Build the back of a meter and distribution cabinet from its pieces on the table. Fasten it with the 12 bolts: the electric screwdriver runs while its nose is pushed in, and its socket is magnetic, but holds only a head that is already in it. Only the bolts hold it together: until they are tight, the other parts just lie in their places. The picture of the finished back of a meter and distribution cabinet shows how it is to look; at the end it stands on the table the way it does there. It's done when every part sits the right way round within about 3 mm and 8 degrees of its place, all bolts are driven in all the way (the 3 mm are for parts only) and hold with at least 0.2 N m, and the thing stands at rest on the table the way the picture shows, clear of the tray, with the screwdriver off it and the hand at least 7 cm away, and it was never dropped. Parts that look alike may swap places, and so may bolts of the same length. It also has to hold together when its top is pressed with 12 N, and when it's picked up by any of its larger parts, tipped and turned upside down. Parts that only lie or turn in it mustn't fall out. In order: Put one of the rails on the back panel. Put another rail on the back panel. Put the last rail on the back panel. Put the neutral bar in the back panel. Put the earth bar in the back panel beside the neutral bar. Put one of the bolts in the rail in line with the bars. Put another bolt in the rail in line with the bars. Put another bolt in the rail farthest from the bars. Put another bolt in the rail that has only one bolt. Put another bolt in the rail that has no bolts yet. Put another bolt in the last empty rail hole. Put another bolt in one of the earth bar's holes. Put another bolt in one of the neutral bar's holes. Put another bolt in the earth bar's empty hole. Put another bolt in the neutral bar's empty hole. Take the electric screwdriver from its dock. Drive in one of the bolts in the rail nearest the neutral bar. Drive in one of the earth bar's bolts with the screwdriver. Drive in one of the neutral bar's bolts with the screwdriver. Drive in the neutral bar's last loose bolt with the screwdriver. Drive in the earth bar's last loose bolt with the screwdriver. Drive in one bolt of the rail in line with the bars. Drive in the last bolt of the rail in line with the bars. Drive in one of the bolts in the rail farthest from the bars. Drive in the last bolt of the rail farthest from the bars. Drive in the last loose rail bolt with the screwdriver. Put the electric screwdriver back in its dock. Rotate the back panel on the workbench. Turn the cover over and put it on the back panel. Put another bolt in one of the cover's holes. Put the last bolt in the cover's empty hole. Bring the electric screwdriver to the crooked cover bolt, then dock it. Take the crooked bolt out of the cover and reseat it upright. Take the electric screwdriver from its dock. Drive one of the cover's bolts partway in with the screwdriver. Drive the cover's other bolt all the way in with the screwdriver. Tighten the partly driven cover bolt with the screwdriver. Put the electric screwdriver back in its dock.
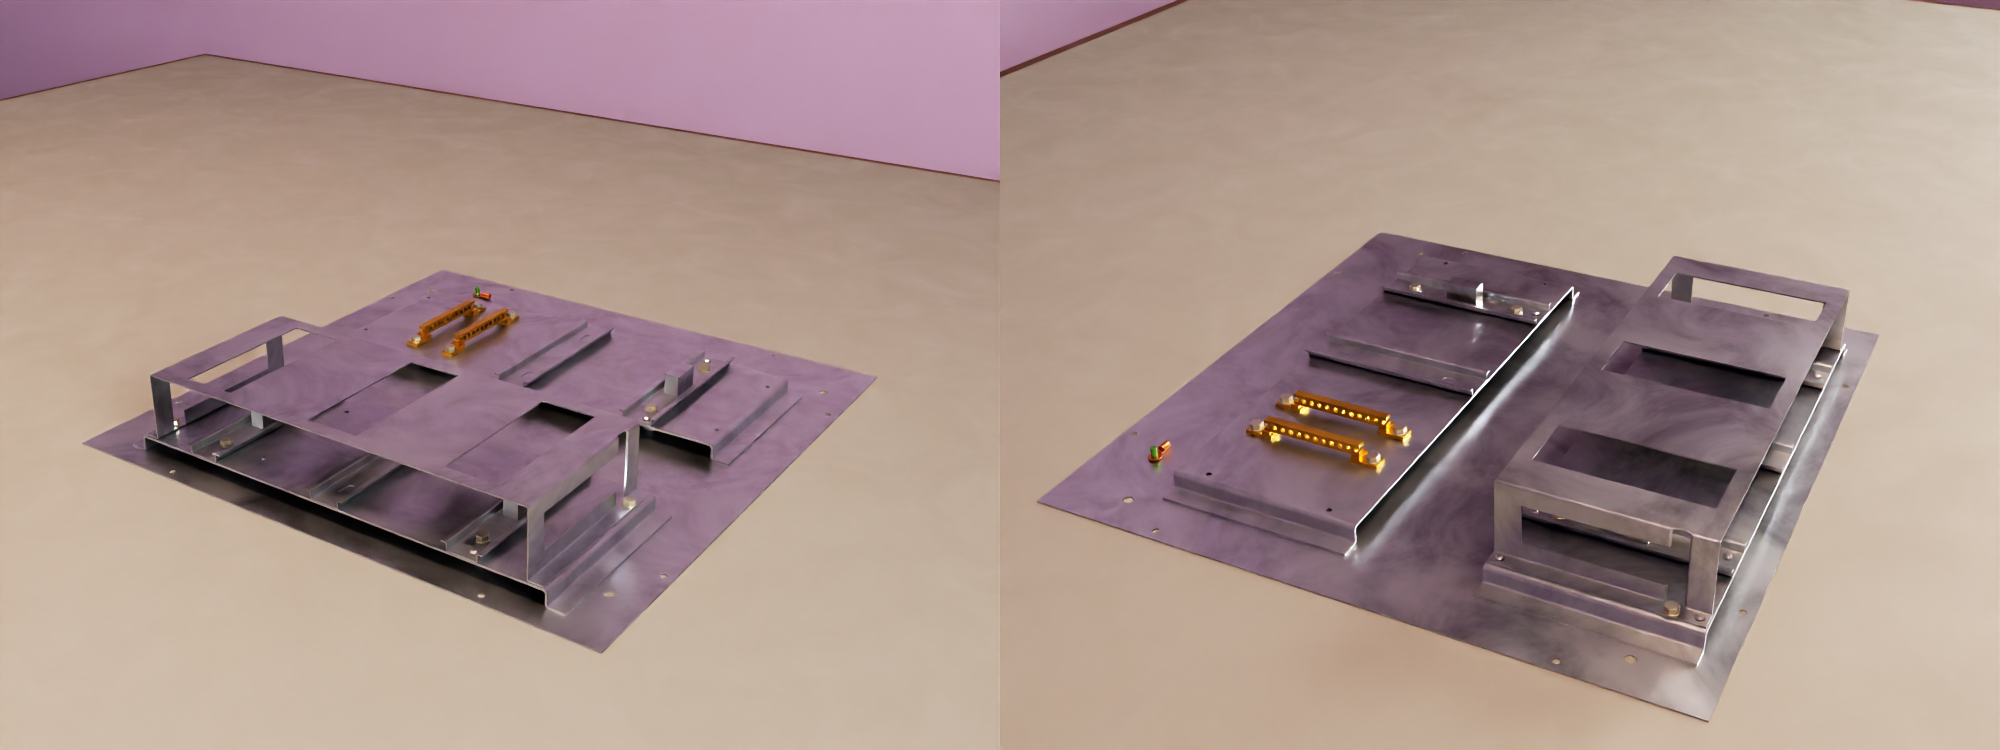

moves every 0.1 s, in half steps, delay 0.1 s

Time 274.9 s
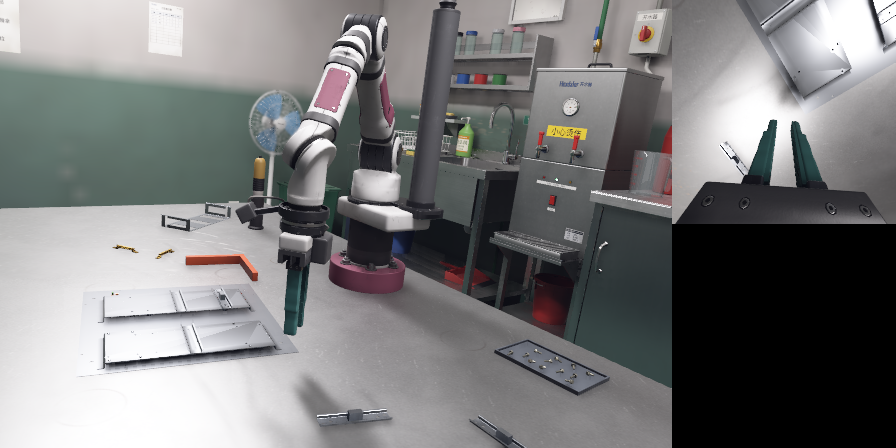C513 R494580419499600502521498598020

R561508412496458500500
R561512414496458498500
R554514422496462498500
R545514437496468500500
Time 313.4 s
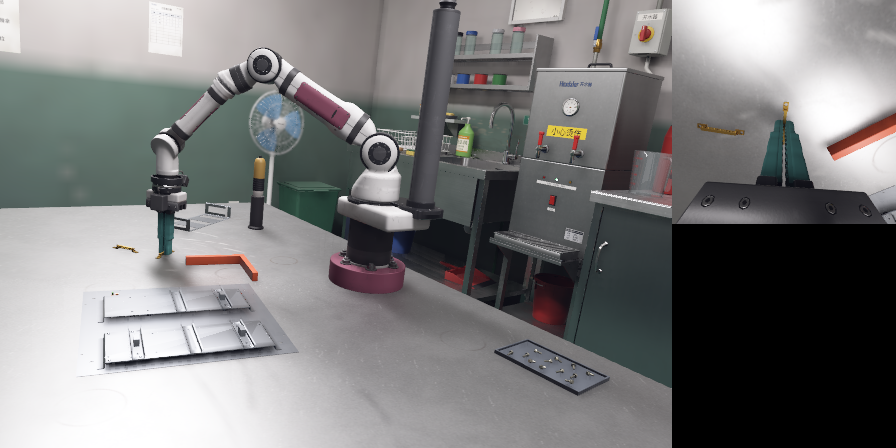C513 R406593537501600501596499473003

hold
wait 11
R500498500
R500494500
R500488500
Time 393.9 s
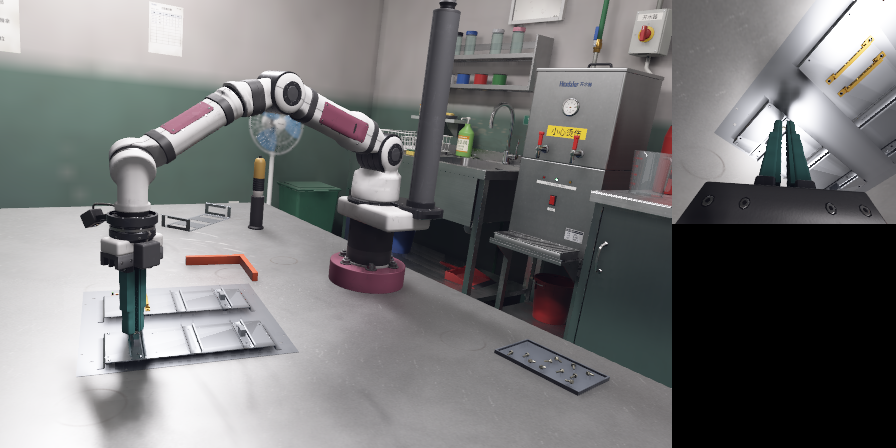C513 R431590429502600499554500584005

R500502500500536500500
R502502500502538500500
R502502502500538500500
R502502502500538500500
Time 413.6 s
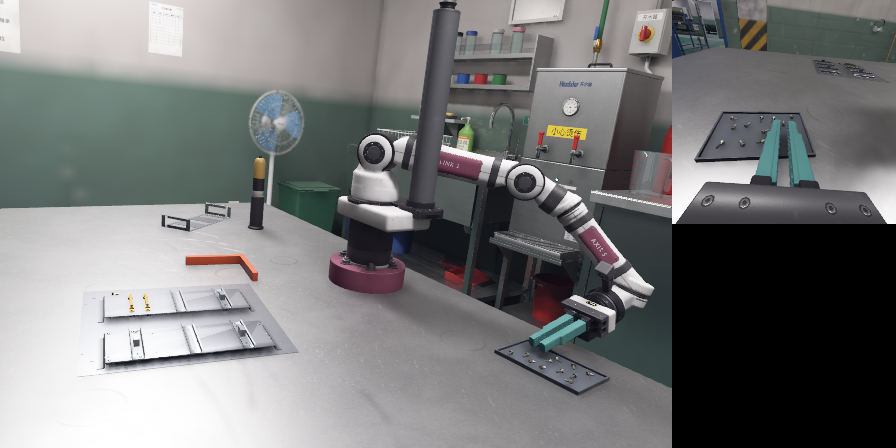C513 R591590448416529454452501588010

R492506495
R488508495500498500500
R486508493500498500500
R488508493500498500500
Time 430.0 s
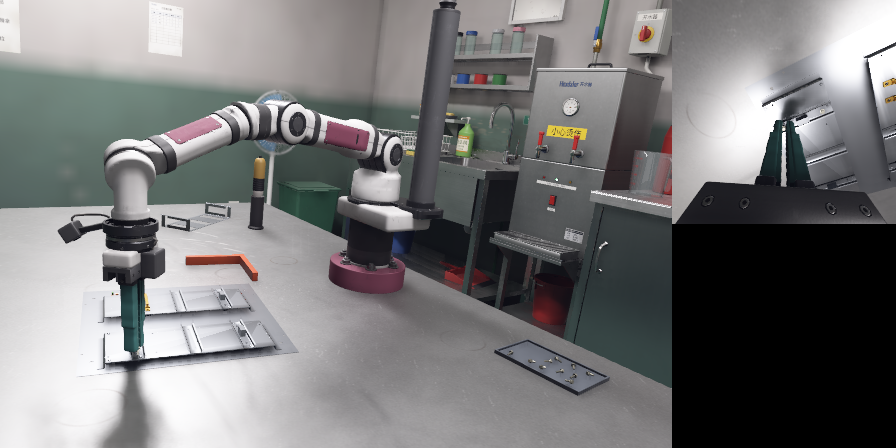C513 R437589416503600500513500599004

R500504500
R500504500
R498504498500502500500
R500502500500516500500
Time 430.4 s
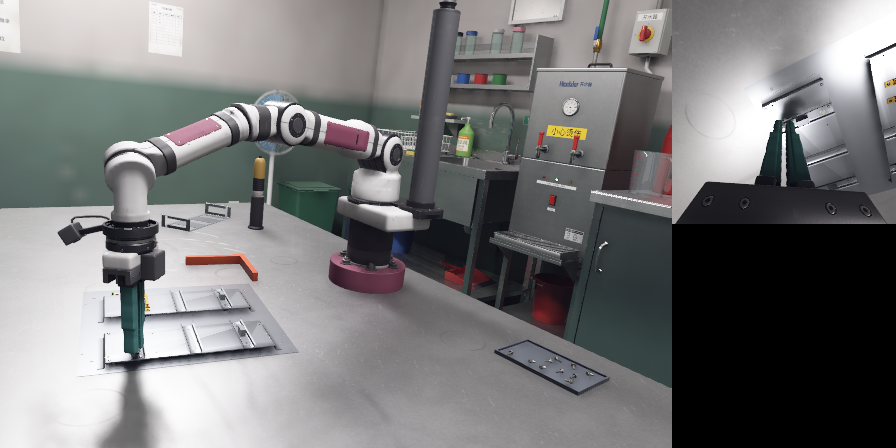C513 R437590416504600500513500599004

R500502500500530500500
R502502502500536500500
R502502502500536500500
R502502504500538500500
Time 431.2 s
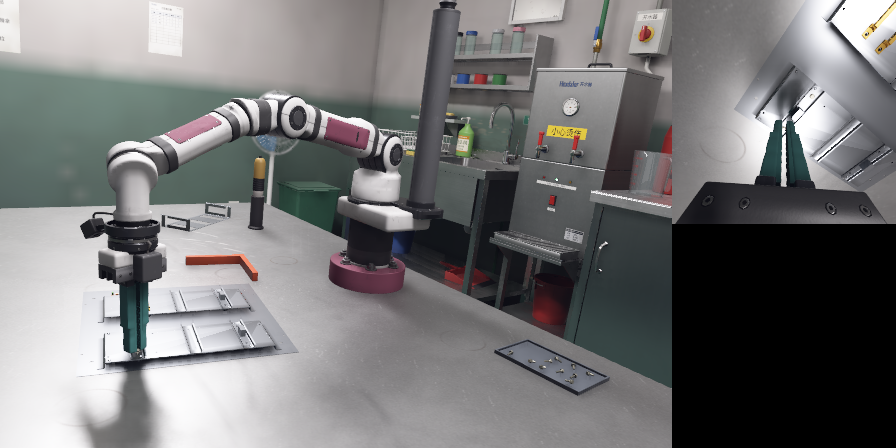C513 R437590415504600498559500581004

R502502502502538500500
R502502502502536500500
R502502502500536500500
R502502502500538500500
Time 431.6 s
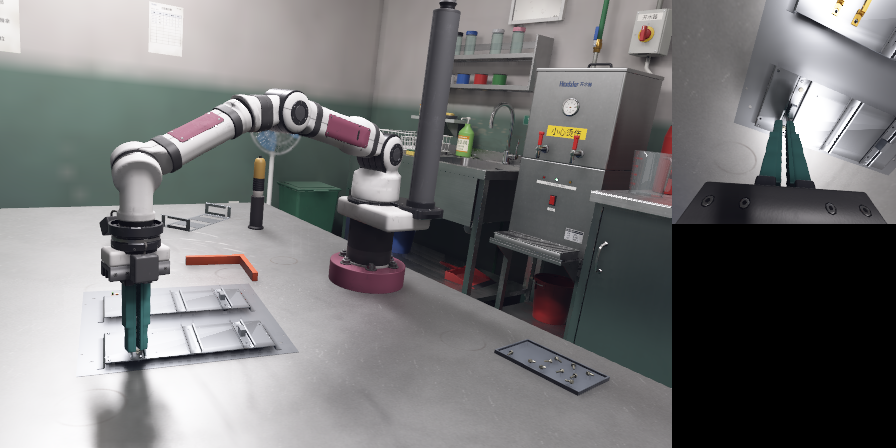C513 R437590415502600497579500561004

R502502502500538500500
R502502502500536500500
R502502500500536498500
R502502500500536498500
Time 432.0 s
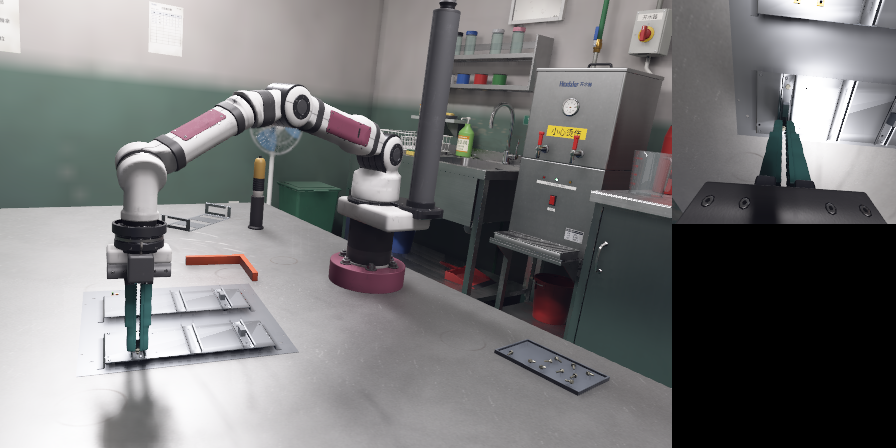C513 R437590415501600496593500536004

R502502500500536500500
R502502500500538500500
R502502500500538500500
R502502500500536500500
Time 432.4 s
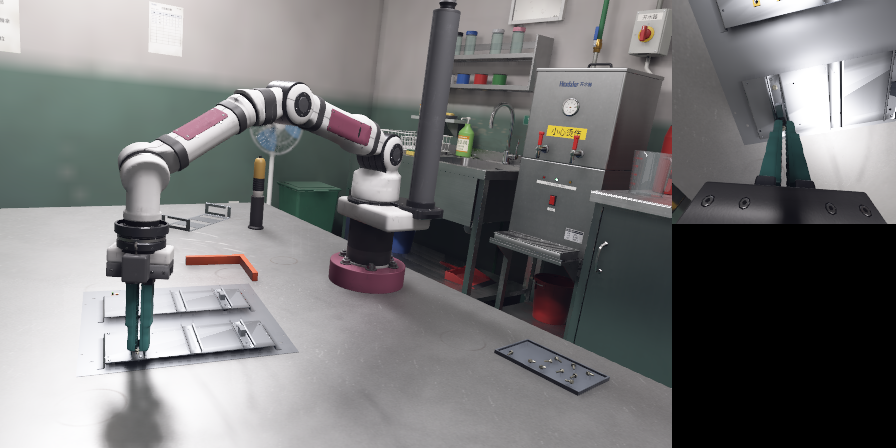C513 R437590415500600496600500508004

R502502500500536500500
R502502500500536498500
R502502500500534498500
R502502500500522500500
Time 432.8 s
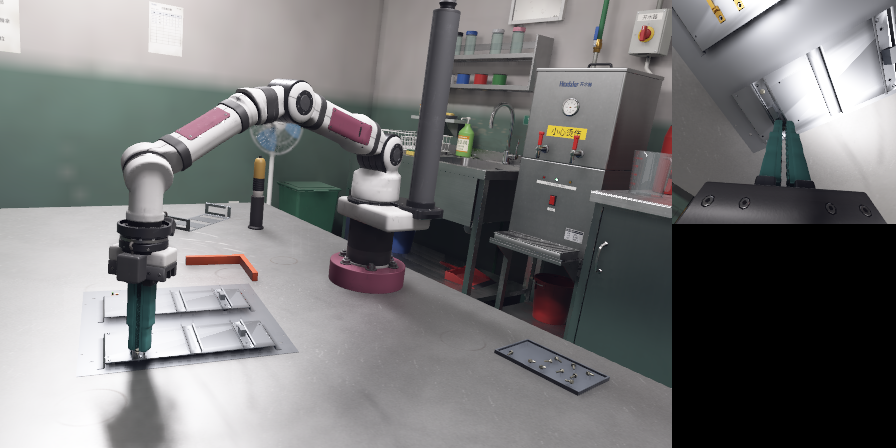C513 R436590415500600496598500481004

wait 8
R500500500
R500498500500500500500
hold
hold
hold
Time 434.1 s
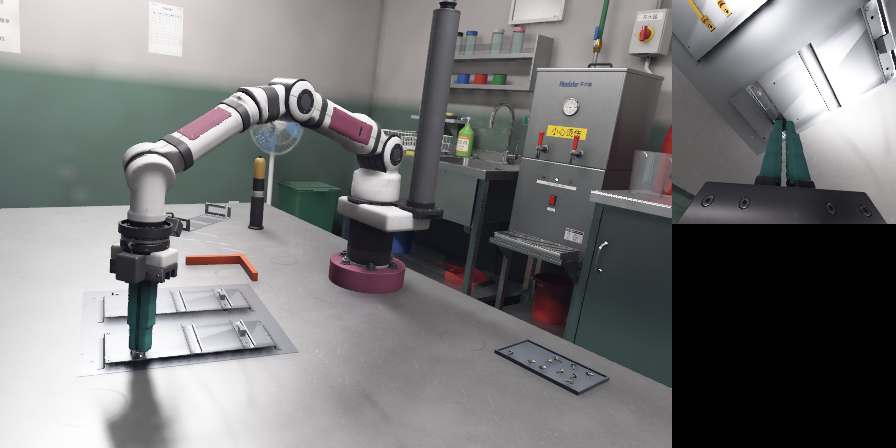C513 R436590415499600496597500474004

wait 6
R500500500
hold
R500500500500500500514
R500500500500502500509
hold
R500500500500500500500
hold
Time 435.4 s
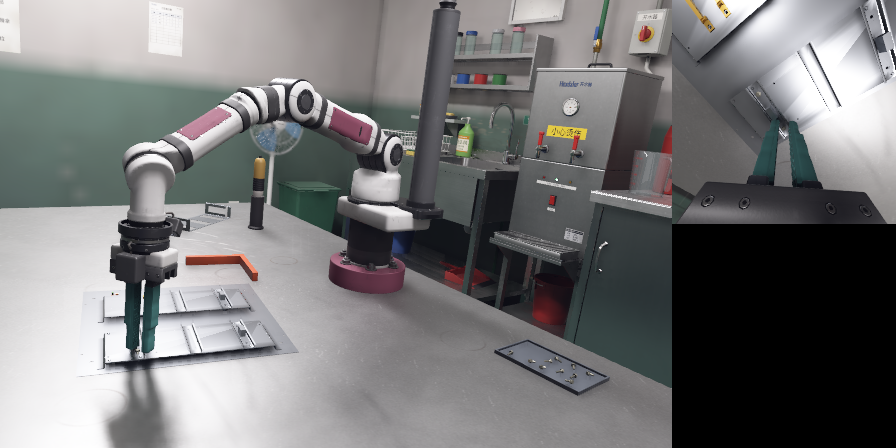C513 R436590415499600496596500473013

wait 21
R500498500
R500492502
R500482502
R500472500
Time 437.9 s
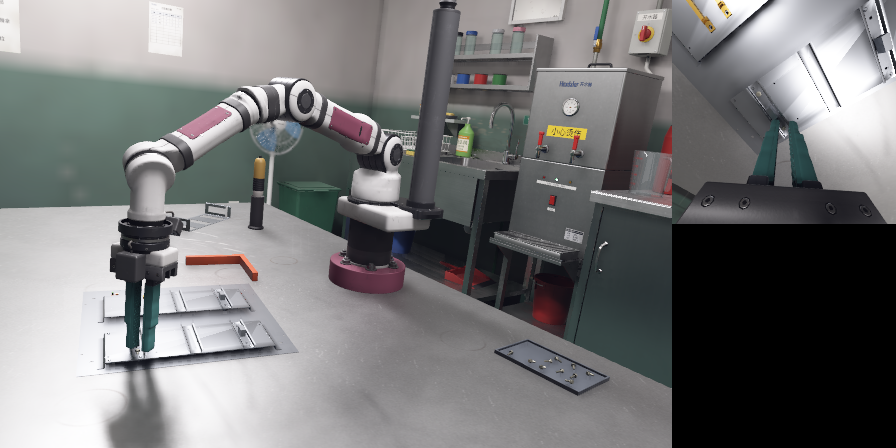C513 R436590415499600496596500473013

R510466501502496502500
R528466506506488506500
R547470514509480513500
R567478519513474519500
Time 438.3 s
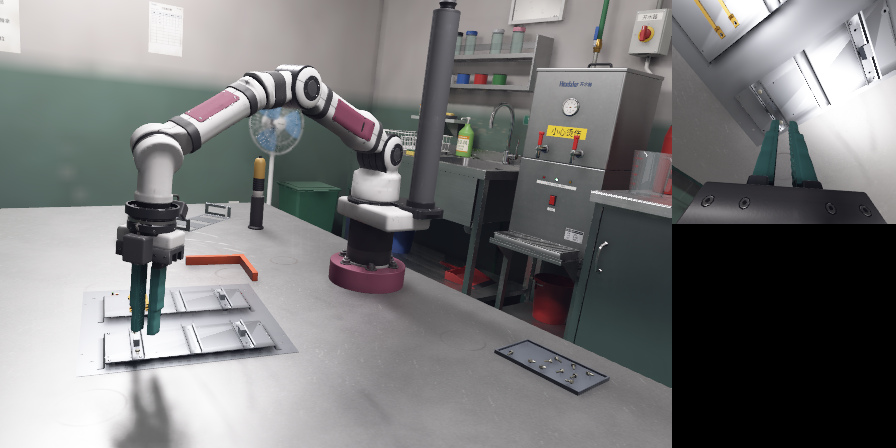C513 R439583416496600498597503477013

R583486522516468521500
R589490523518464523500
R592494525518462525500
R598494527518460525500
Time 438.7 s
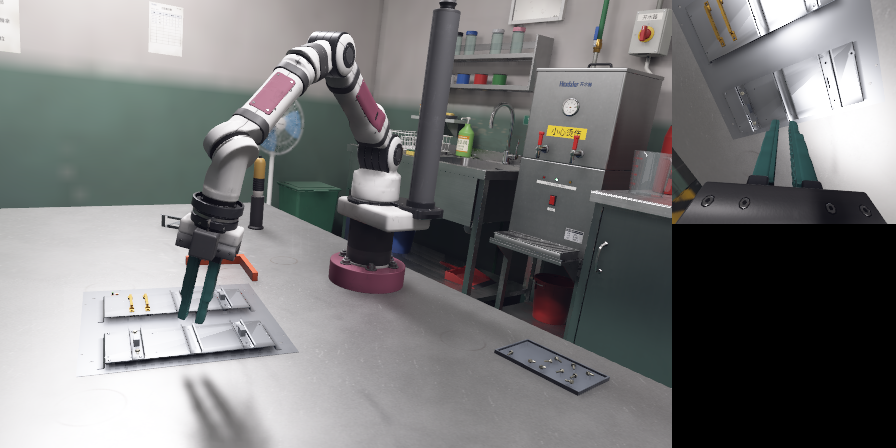C513 R456579420480598505598520501013

R600496527520462524503
R600498527520462524500
R600500529518462523500
R598502529518462523497
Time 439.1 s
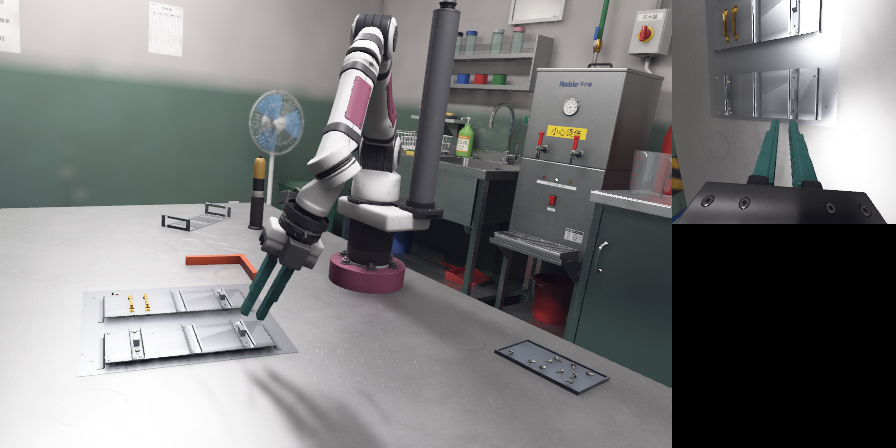C513 R474578425461592509589535529013

R596504527518462525500
R598506527520462526500
R600504527520462524500
R598502525518462523500
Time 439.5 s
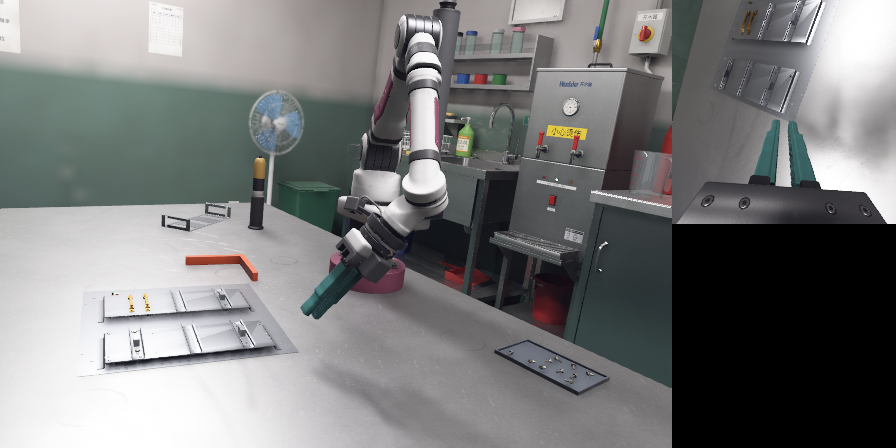C513 R498579433439579505565546561011

R596502525518462525500
R594502525518462525503
R595504521518462523500
R599506515518462523500
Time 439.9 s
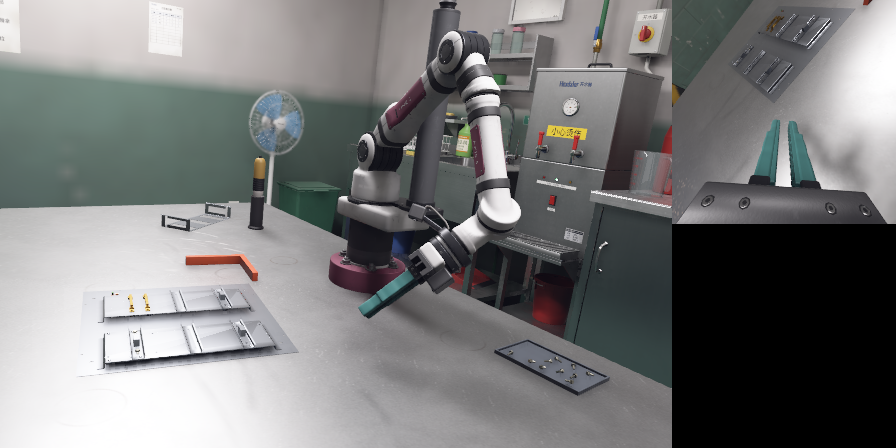C513 R519579438425566494535546581011

R601510514518462525496
R601512518518462525500
R601512520518462525500
R603512518518462525500
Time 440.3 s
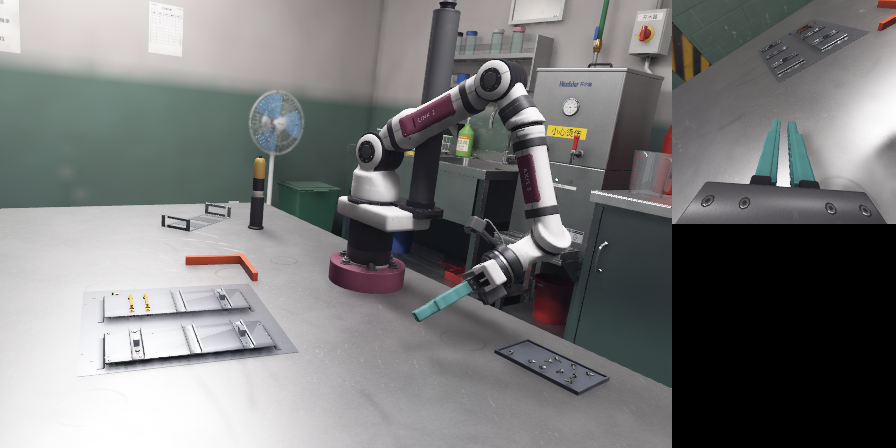C513 R541581442417552479501538592010

R605512516518462525500
R605512518518462523500
R605516520518460523500
R601520518518460525500
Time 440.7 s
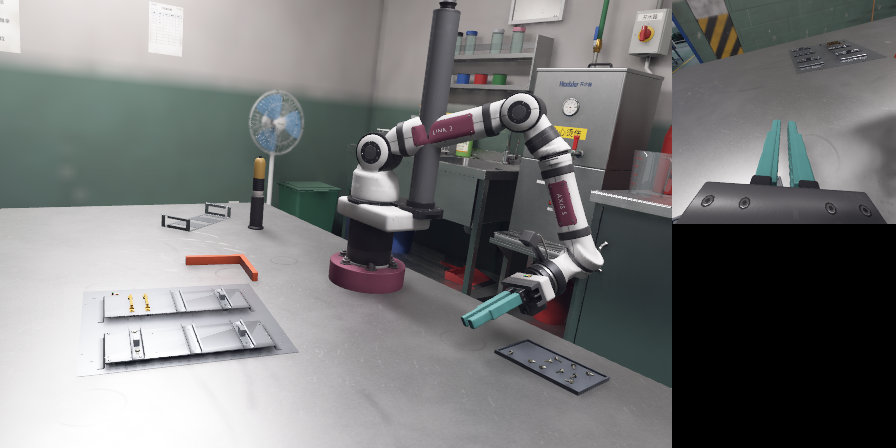C513 R563583447417540462469523592010

R589524513514466523500
R572524509513472517500
R548520506509480511500
R524514498506488506500
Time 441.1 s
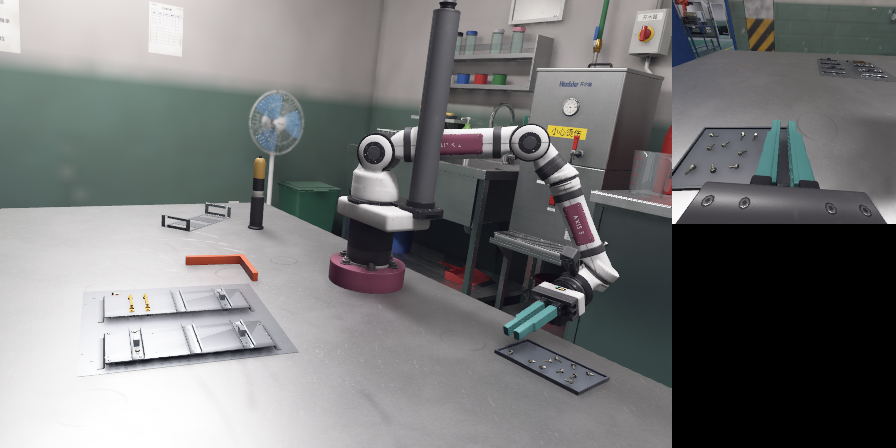C513 R582588450422531446444505583010

R508510495502494502500
R500506496
R498502498
hold
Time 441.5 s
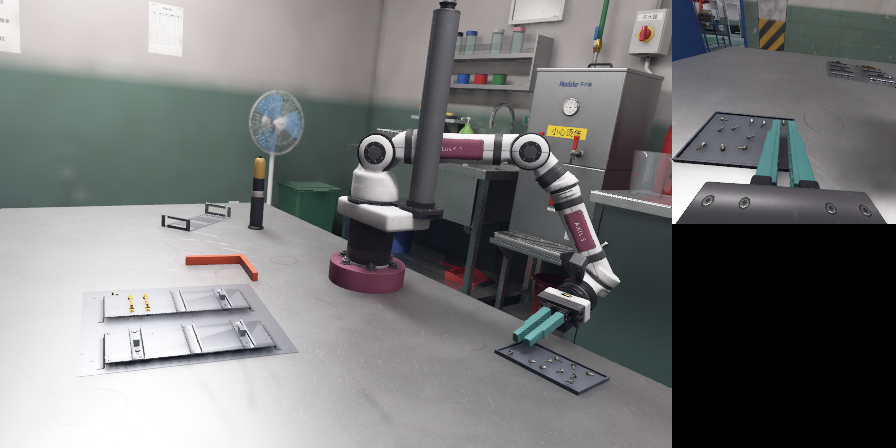C513 R585590450424530442440502580010

hold
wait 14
R498502498
R494504496500498500500
R490506493
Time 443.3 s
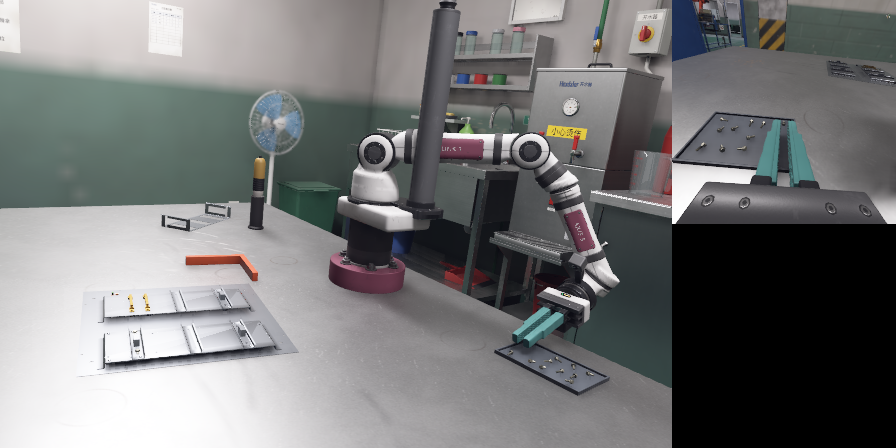C513 R584590449424531442440502580010

R489510491500498500500
R487510489
R487510489500498500500
R488508493
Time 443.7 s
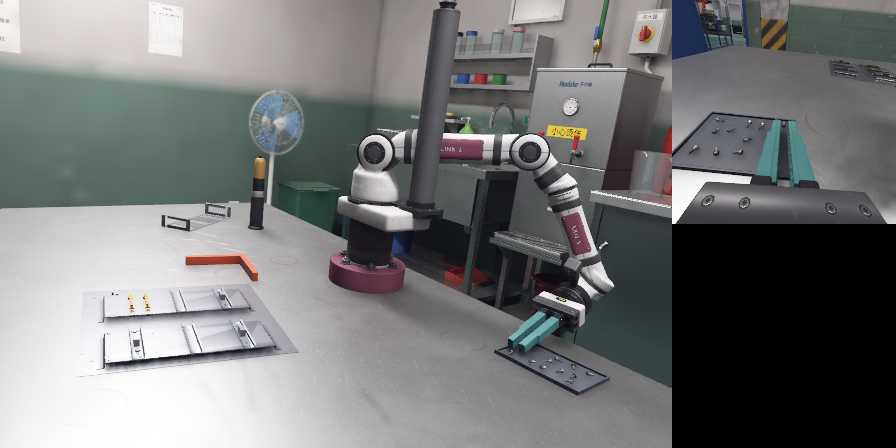C513 R582592447425530441439502579010

R492504495
hold
R498502498
hold
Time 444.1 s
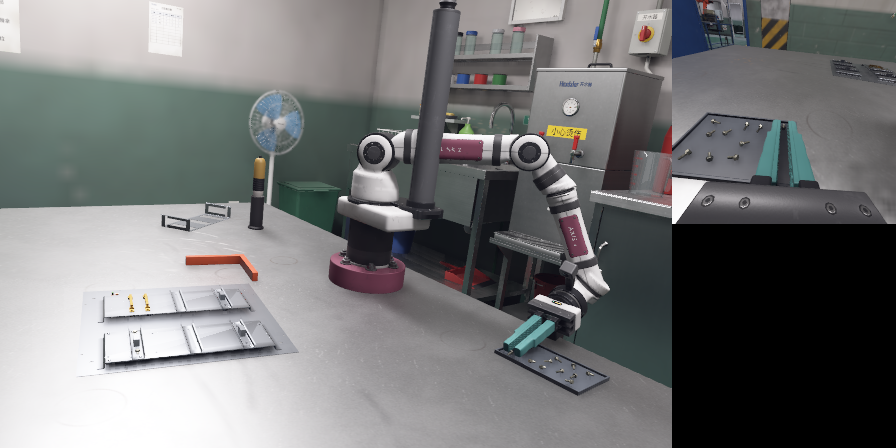C513 R580593446425530441438502579010

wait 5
R500502500502500500500
hold
hold
hold
R502500500500500500500
hold
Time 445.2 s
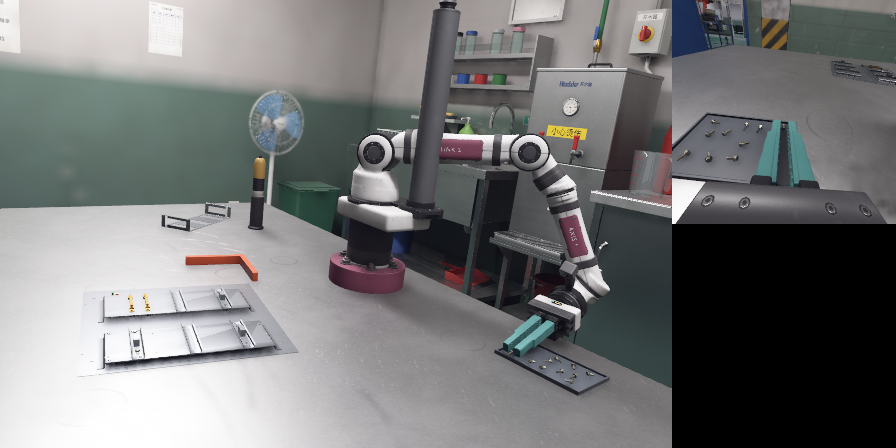C513 R580593446425530441438501579010

hold
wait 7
R500500500500500500490
hold
hold
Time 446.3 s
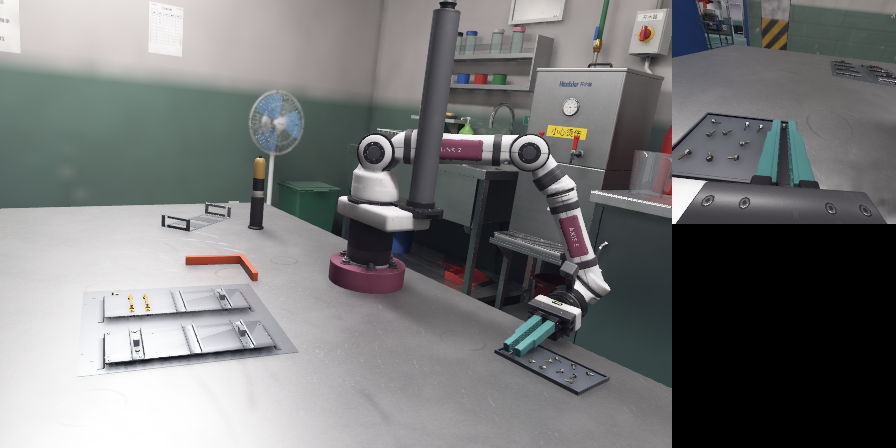C513 R580593446425530441438501579006

hold
hold
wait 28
R500498500
R502492500
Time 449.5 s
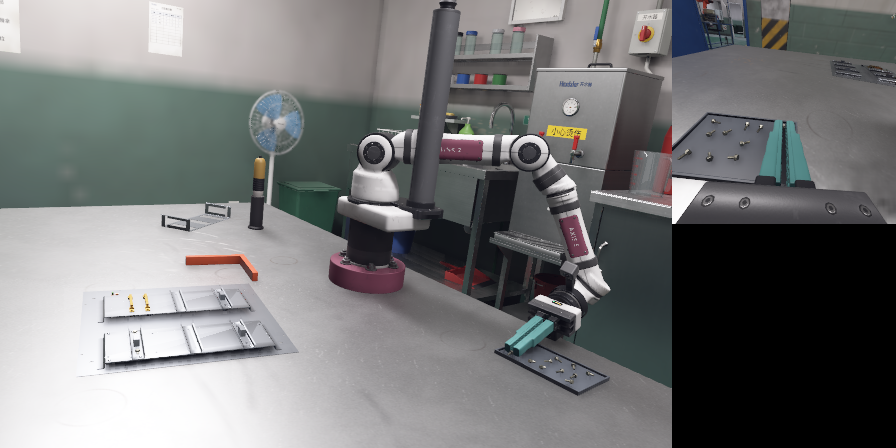C513 R580593446425530441438501579005

R502486500
R500482502
R490478503506506500500
R478474504512512501500
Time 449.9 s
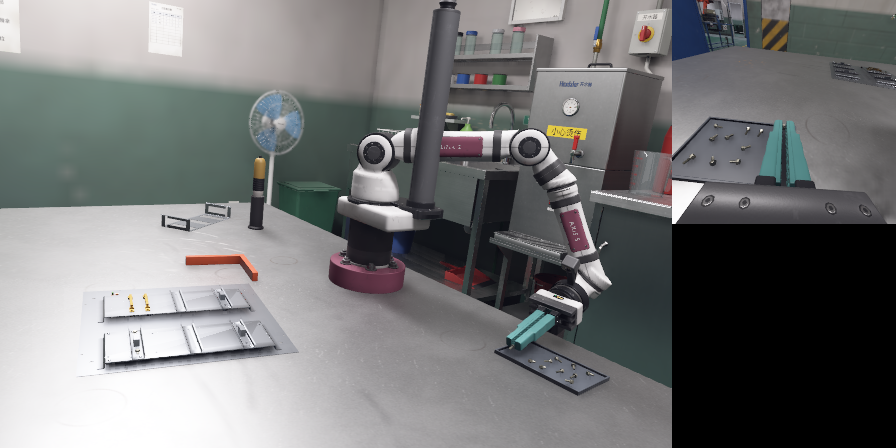C513 R580590446425531441438501579005

R454478505522520498500
R429484505532528496500
R411490507539532493500
R403494509541534489500
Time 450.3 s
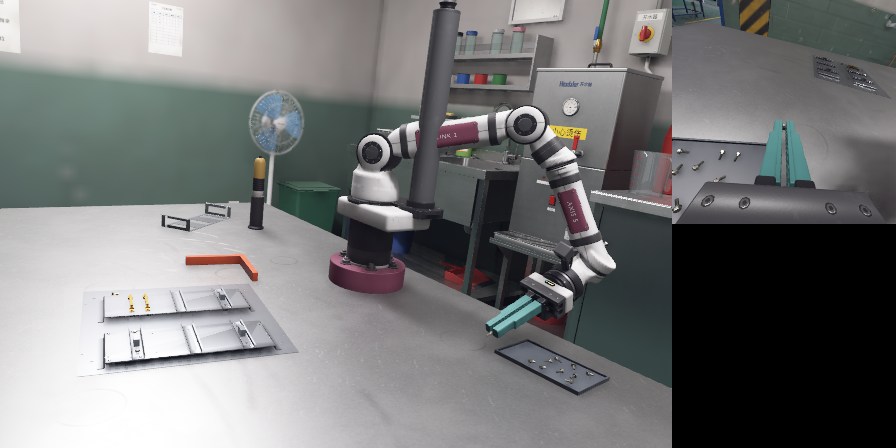C513 R569585448418542461452486586005

R401494507541536485500
R403490505538534479500
R405488505534532474500
R407490505530530472500
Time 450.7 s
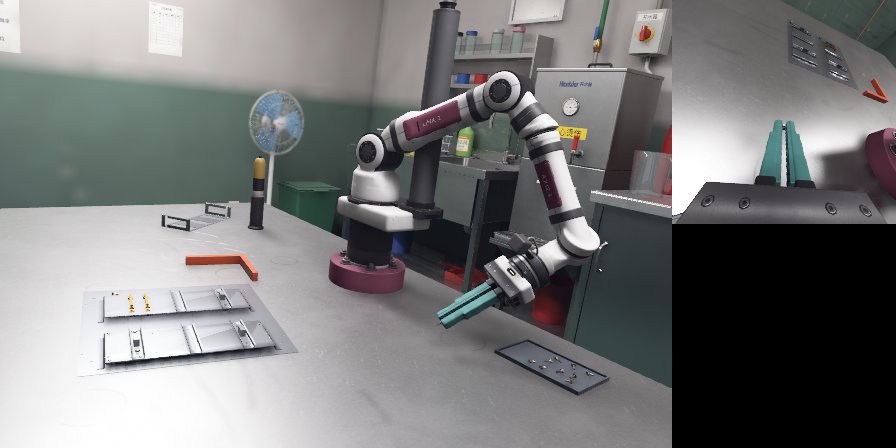C513 R548583449421561497470465589005

R409494505524530470500
R411496505518528467500
R411498505514526467500
R411498505508526467500
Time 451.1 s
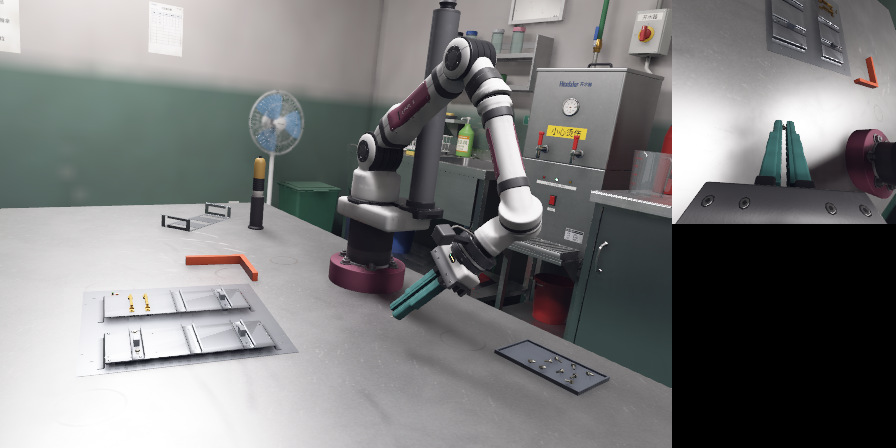C513 R529582451440576524479456587005

R410498501503524466500
R408498497499524466500
R408498495492522467500
R410498493488522471500
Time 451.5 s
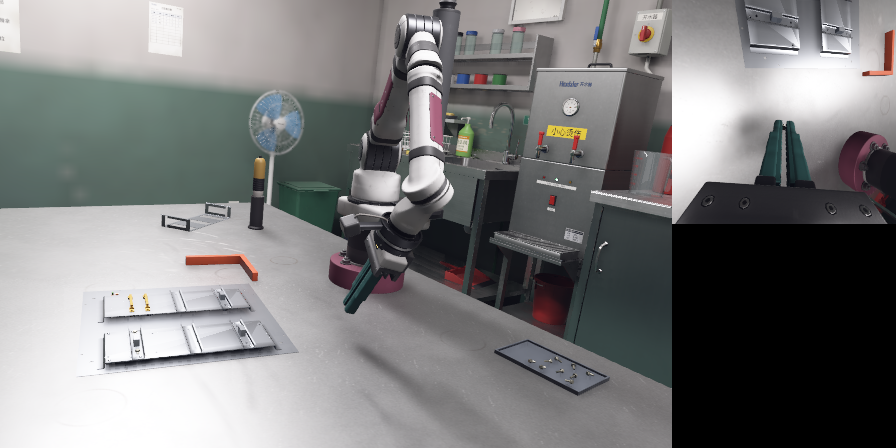C513 R510581451469589534485460590005

R410496491484522475500
R408496491480522476500
R408496491475522482500
R409496489473522486500
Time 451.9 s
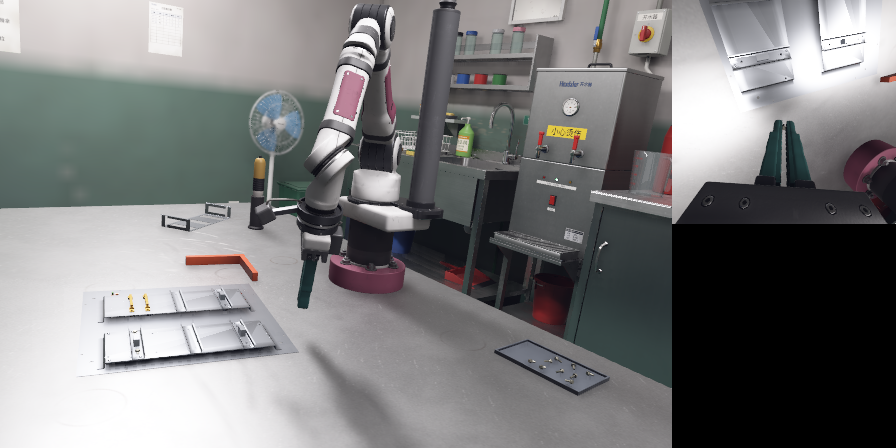C513 R491580449494597525494475597005

R411498489473522490500
R415502490474522494500
R428512493478518498500
R446522494484512501500
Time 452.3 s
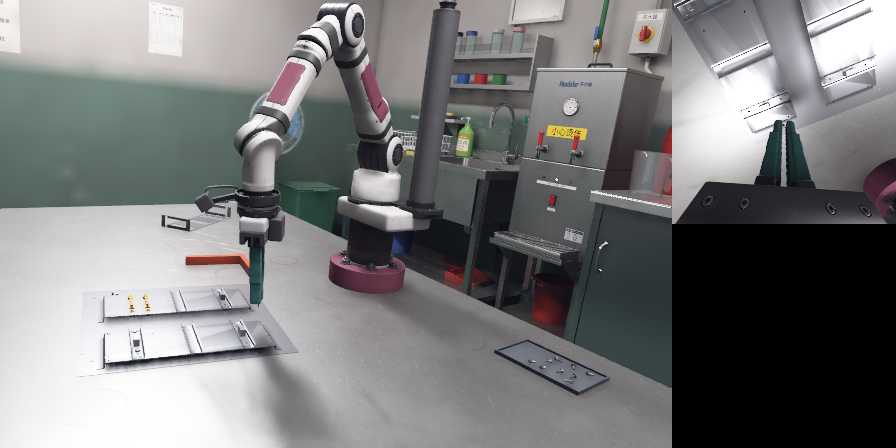C513 R473580446504600506509494599005

R468526498492506501500
R486524501496502502500
R494518500
R498510500
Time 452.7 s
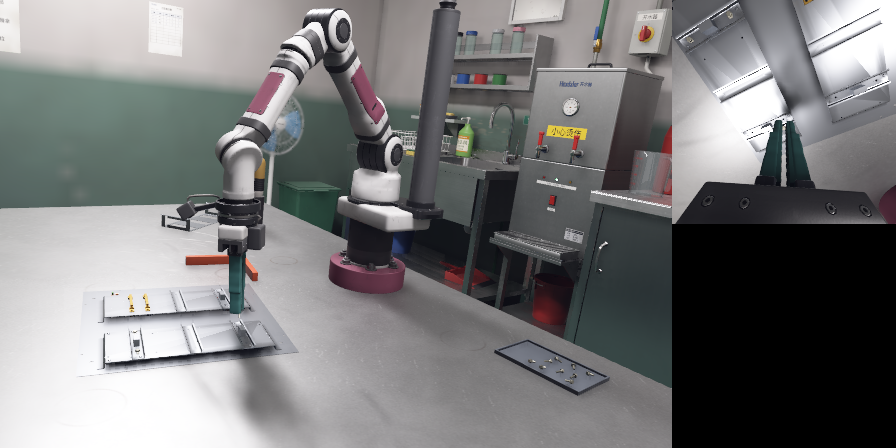C513 R467585446504600500512500599004

R500506500
hold
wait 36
R498500500
R498504500
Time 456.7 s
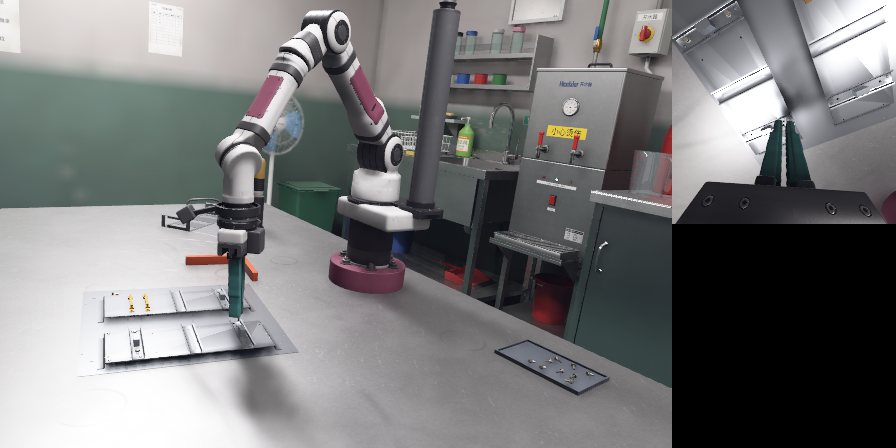C513 R467587446504600500513500599004

R498508500
R498508500
R498508500
R500508500
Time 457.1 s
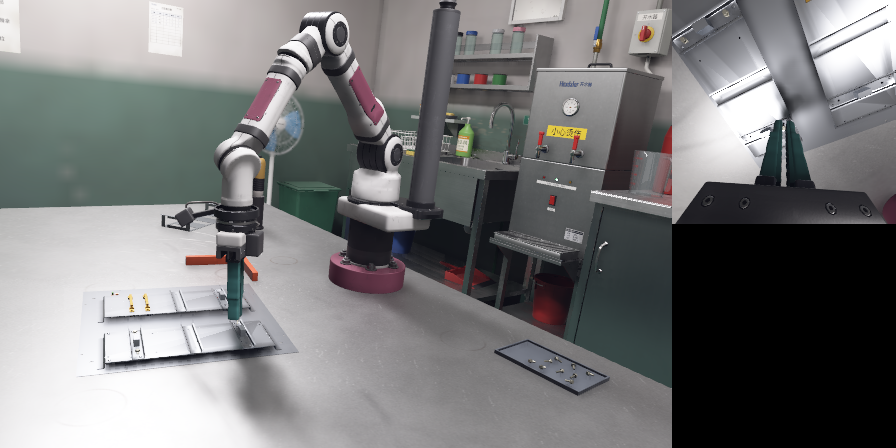C513 R467588446504600500513500599004

R500506500
hold
R500502500
hold
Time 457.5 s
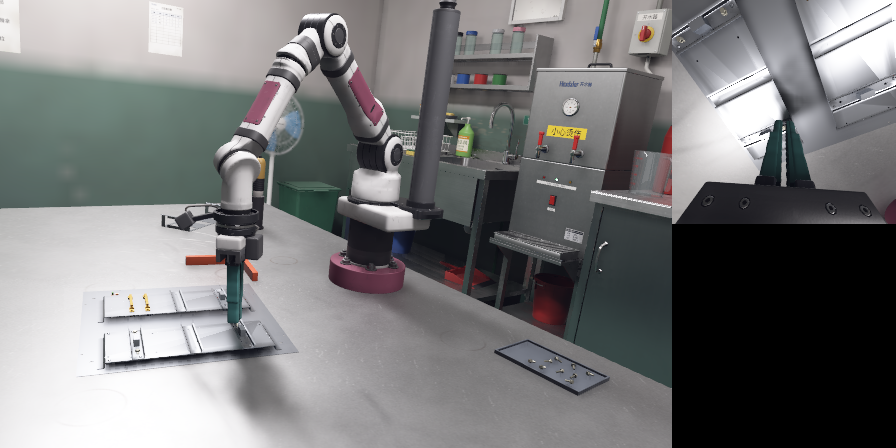C513 R466589446504600500513500599004

hold
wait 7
R500502500
R500504500
R500504500
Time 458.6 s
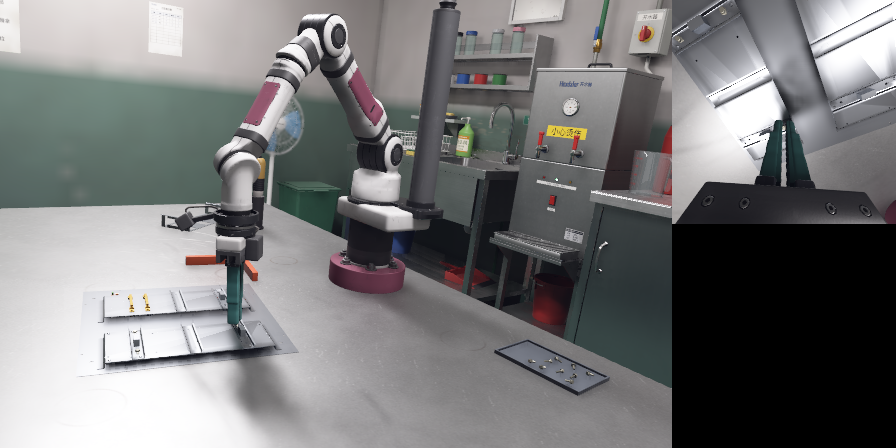C513 R467590446504600500513500599004

R498504500500502500500
R500502500500514500500
R500502500500528500500
R502502502500534500500
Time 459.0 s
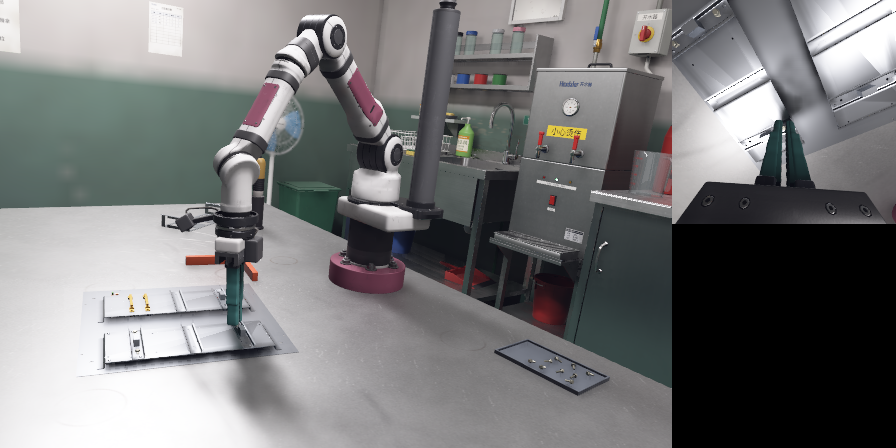C513 R467590445504600499520500598004

R502502502500536500500
R502502502502538500500
R500502504502538500500
R500502502500538498500
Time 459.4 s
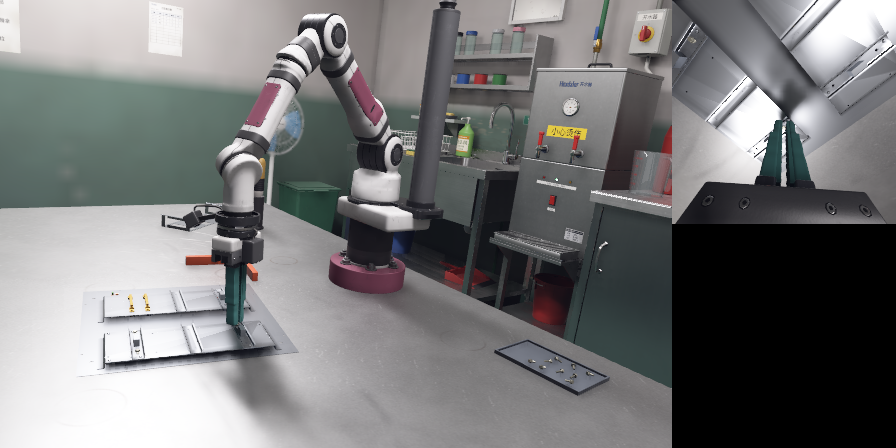C513 R467590445503600499546500589004

R500502502500538498500
R500502502502536500500
R500502500500536500500
R502502500500538500500
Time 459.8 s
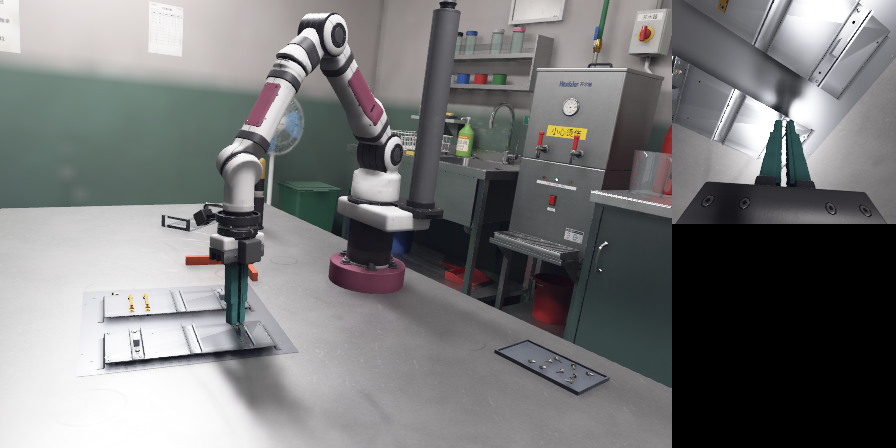C513 R466590445503600498569499572004

R502502502500538500500
R502502502500536500500
R502502502500536500500
R502502500502538500500
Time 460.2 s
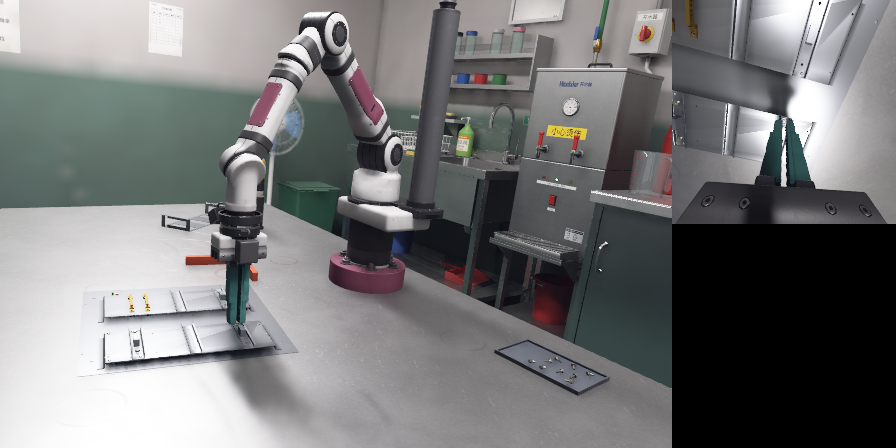C513 R466590445502600497586500550004

R502502500500538498500
R502502500500536498500
R502502500500538500500
R502502500500538500500
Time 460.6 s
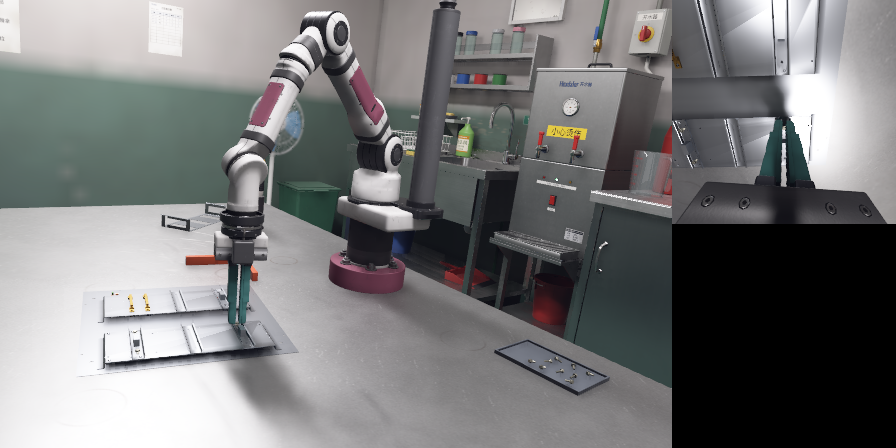C513 R466590445501600497597499524004

R502502500500536500500
R502502500500536500500
R502502500500538498500
R502502500500538498500
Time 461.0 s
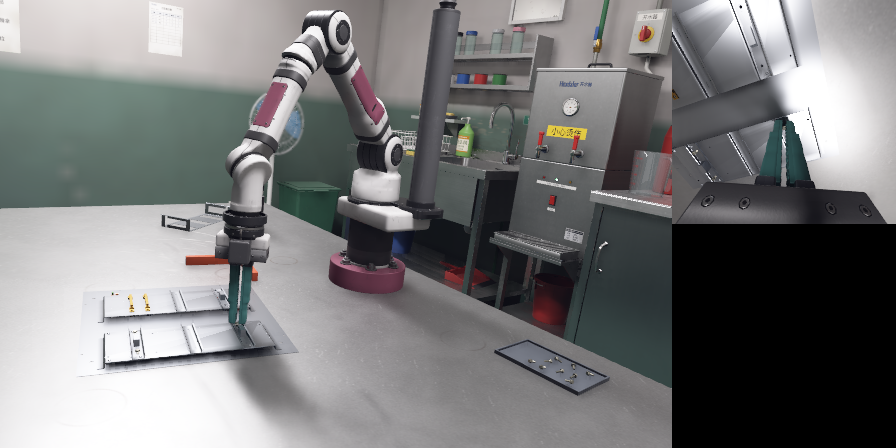C513 R466590445500600497600500496004

R502502500500536500500
R500502500500524500500
R500502500
R500502500500502500500
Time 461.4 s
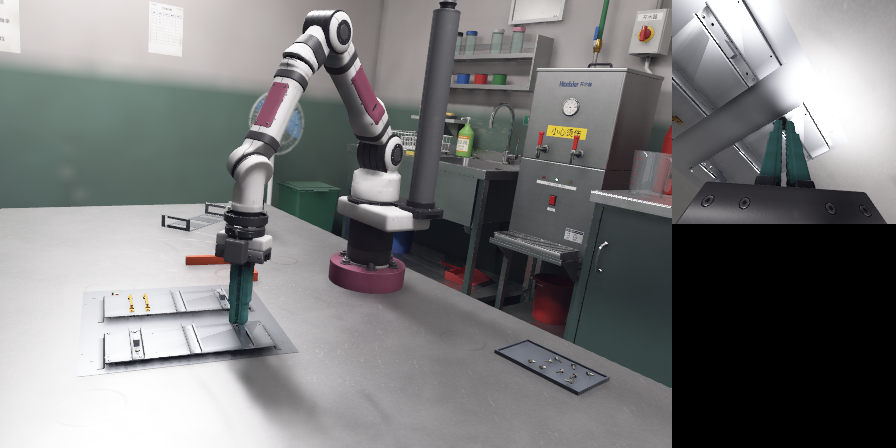C513 R466590445500600497597499475004

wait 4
R500500500
R500498500500500500500
hold
hold
R498496500
hold
hold
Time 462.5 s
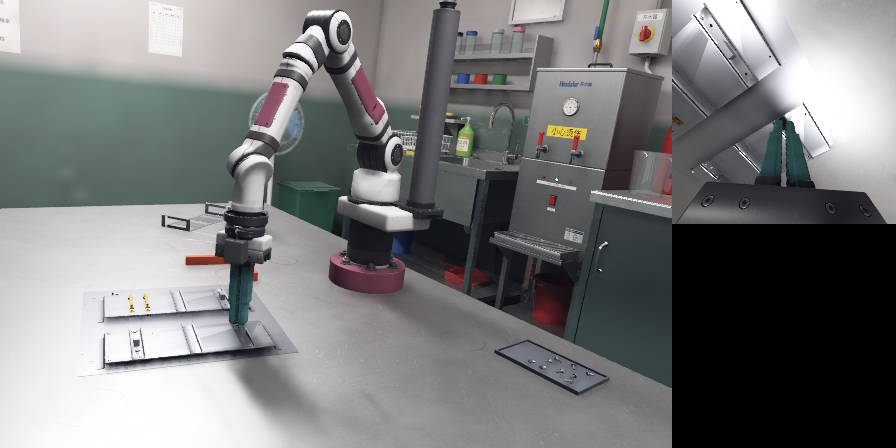C513 R466590445500600497597499474004

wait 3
R500498500
R500500500500500500500
hold
R498500500500500500515
R500500500500500500509
hold
